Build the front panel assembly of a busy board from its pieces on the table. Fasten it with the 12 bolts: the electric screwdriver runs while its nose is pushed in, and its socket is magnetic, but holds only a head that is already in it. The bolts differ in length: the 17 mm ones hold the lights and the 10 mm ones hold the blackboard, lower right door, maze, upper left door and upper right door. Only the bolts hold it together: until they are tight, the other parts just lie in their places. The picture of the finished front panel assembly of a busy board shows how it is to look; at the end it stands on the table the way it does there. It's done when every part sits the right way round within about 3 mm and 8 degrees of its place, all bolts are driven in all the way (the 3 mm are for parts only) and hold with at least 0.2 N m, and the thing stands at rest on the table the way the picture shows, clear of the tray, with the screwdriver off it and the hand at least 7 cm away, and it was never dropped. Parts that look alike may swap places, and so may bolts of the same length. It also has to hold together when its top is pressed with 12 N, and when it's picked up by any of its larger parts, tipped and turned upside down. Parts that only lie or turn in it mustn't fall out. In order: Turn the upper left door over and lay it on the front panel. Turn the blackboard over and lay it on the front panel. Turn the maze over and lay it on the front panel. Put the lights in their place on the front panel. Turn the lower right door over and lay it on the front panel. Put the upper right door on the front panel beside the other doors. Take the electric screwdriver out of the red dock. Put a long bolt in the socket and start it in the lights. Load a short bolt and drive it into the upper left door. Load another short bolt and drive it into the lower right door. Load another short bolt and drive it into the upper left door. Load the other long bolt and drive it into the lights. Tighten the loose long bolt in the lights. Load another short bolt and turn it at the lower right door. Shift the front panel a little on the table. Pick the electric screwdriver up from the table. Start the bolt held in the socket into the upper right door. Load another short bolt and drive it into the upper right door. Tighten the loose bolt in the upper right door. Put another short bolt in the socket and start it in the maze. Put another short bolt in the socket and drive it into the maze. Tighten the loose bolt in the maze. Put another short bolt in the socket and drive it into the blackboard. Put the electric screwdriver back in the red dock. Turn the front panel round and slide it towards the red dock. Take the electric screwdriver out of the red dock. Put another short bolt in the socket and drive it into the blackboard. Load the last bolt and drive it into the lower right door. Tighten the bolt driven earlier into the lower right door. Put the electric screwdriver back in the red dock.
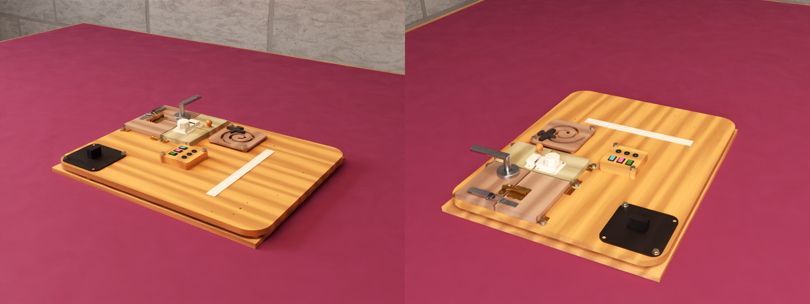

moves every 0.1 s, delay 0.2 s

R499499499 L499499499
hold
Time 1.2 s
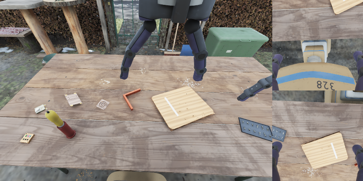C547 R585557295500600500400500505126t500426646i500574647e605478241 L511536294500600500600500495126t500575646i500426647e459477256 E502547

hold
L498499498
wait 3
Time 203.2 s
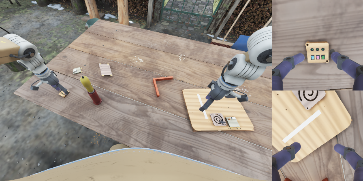C557 R579621310500600501435501424061t500461646i500539647e618523284 L389642342500600500411501546049t500533646i500468646e389542295 E500557

L500505499
L501503498
L501501498
hold
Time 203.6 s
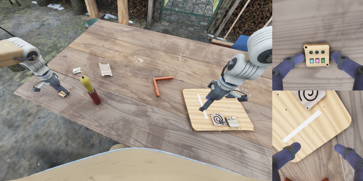C557 R579621310500600501435501424061t500461646i500539647e618523284 L389646342501600499411501546049t500533646i500468646e390545295 E500557

hold
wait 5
L500500499
hold
Lt500501500
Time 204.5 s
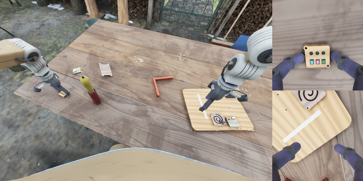C557 R579621310500600501435501424061t500461646i500539647e618523284 L389646342500600500411500546049t500533646i500468646e390545295 E500557

Lt500499500i500502500
Lt500495499i500507499
Lt500491499i500512498
Li500512498
Lt500491499i500510498
Lt500493499i500507499
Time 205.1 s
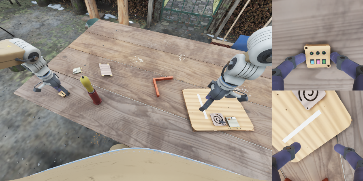C557 R579621310500600501435501424061t500461646i500539647e618523284 L389646342500600500411500546042t500530645i500472646e391545295 E500557

Lt500491498i500509498
Li500510498
Lt500490498i500511497
Lt500491498
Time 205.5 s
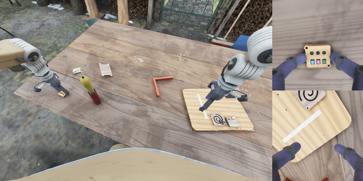C557 R579621310500600501435501424061t500461646i500539647e618523284 L389646342500600500411500546040t500530646i500473646e390545295 E500557

L501500497
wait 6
Le506517499
Lt500488497i500514496
Lt500486497i500518495
Li500519495
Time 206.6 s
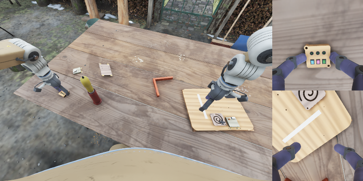C557 R579622310500600501435501424061t500461646i500539647e617524284 L389647343500600501412500547040t500529646i500473646e391548295 E500557

hold
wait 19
L500500497
L500495497
L500487498t500487496
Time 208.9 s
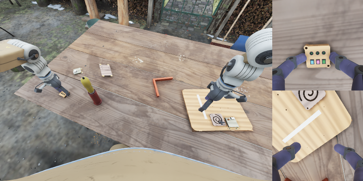C557 R579623310500600501435501424061t500461646i500539647e617524284 L389648342500600500411500546039t500528646i500473646e391550294 E500557

L501474499
L501463498
L501454498
L501450498
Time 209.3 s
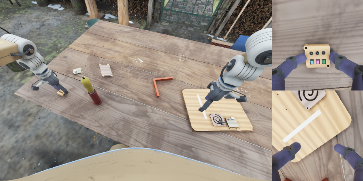C557 R579623310500600501435501424061t500461646i500539647e617524284 L389640342500600500411500546039t500528646i500473646e389547294 E500557

L501450498e498466499
L500450498
L500448498e504462499
L501447498e508460499
